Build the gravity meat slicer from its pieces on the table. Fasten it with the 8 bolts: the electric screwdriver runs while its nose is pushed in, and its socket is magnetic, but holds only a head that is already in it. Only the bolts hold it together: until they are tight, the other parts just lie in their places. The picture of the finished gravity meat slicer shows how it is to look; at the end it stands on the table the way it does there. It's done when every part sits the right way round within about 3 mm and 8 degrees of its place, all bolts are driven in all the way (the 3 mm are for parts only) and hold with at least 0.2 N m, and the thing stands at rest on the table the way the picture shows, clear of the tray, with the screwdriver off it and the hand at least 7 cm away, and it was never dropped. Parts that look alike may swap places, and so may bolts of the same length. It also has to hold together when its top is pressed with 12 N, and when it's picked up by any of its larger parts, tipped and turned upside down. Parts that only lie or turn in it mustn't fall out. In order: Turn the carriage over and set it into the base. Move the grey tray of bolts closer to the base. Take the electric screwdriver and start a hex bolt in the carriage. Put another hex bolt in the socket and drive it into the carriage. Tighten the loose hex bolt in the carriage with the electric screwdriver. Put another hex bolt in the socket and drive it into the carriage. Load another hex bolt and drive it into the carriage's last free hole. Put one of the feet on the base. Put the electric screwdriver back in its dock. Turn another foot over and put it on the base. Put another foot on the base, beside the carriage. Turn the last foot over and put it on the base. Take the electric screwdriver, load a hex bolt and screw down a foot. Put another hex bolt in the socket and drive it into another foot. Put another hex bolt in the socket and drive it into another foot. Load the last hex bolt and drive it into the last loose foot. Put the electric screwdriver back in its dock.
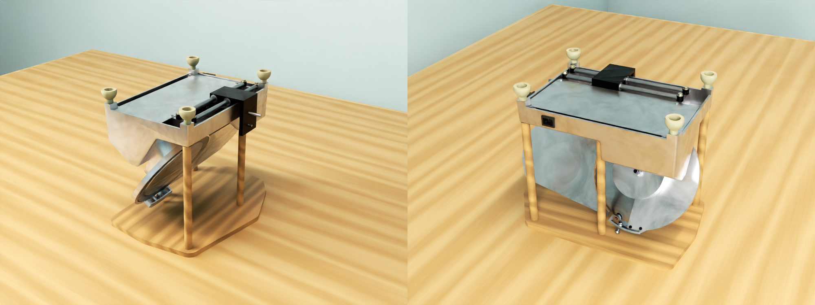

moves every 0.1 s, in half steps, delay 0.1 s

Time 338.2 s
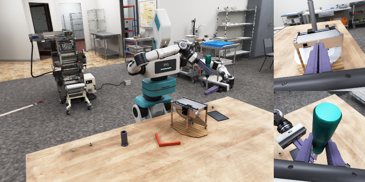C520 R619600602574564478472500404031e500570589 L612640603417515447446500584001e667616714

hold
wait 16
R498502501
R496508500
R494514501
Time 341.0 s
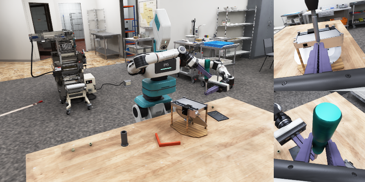C520 R618607602574564478472500404031e499573587 L612640603417516447446500584001e667616714

R498514501
hold
R500510500
hold
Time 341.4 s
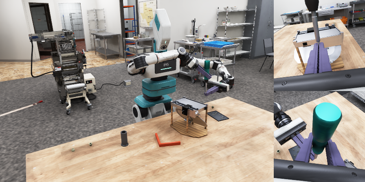C520 R618609602574564478472500404031e499574587 L612641603417516447446500584001e667616713

R500508500
hold
hold
R500502500
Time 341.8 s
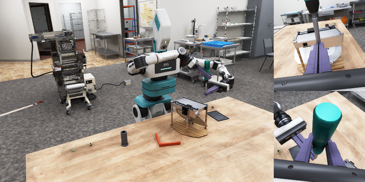C520 R618609602574564479472500404031e499574586 L612640603417516447446500584001e667616713

R500500500
R500498500
R500496500
hold
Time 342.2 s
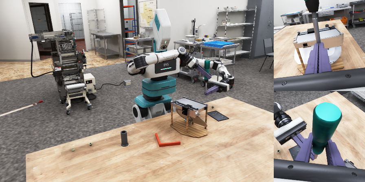C520 R618608602574564478472500404031e499574587 L612640603417516447446500584001e667616713

hold
hold
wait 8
R498498501
hold
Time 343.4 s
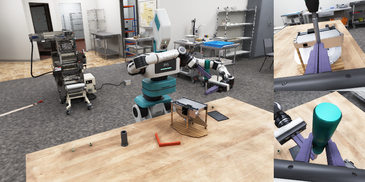C520 R618608602574564478472500404031e499574587 L612640603417515447446500584001e667616713

hold
R500498500 L500500500500500500514
L500500500500500500508
hold
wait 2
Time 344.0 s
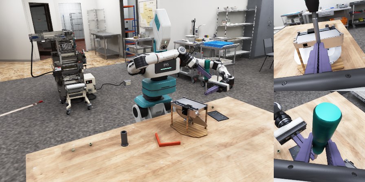C520 R618608602574564478472500404031e499574587 L612640603417515447446500584001e667616713

hold
R498496501
R500484500
R500472500
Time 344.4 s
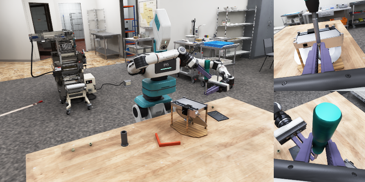C520 R618608602574564478472500404031e499574587 L612640603417515447446500584007e667616713

R501470502
R499474503
R500482500
R500492500
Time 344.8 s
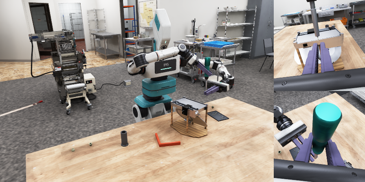C520 R618603603574564478472500404031e500572588 L612640603417515447446500584007e667616713

hold
hold
R498498501
hold
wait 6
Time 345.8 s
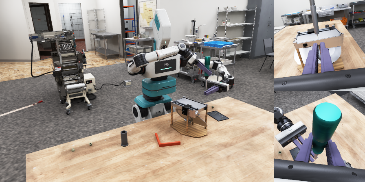C520 R618602603574564478472500404031e500571588 L612640603417515447446500584007e667616713

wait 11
L501500502
R495498491 L502506503509500499500
R489500481 L507512508521498499500
R480502463e471506492 L512522512538492498500
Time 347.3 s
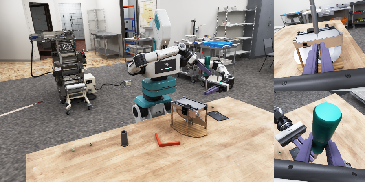C520 R618602602574564478472500404031e499571588 L612640603417517447446498584007e667615713

R472500447 L518534517555486495500
R464496433 L523544523570478492500
R457492425 L527552526578472490500
R454486420 L530552526580464489500
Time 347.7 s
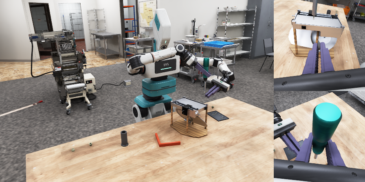C520 R612602591574564478472500404031e491574585 L616648607423540450437468571007e668608715

R455482418500502500500 L531552528579458487500
R456486419 L533550531575452485500
R458494423 L534548533568446482500e497454476
R461510428 L536548532564440478500
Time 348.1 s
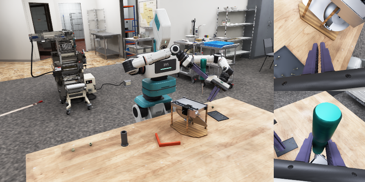C520 R602600573573564478471500404031e480579583 L622659614442573463418446522007e668599713

R462524434e466522497 L536546532560438475500
R468532444 L536544532555434471500
R473538456 L536542532549432468500
R483532473 L534544529540436469500
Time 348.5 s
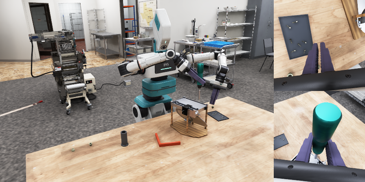C520 R594604558573564478471500404031e473584583 L630669621472594481415466461007e667590705

R492520486 L528546523529446471500
R497508495 L519544516519460477500
R497504499 L512542512511474487500
L506532506506488494500
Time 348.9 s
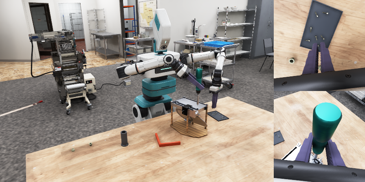C520 R592610554573564478471500404031e471587582 L636678626497600497434496425007e664586693

L503522501
L499512498
hold
hold
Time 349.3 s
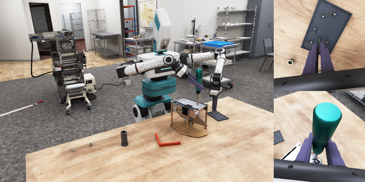C520 R592610554573564478471500404031e471588582 L637684626500600500438499421007e663587690

hold
hold
hold
hold
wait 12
